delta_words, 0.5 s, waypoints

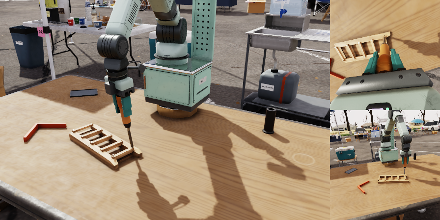R -141 427 970, 8 99 8, 68 0 -73, 34. Camera 616, 0 40 92, 100 0 0

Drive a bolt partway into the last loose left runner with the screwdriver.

R left 33 down 11 near 34 tipaway 11 tipright 13 close 34
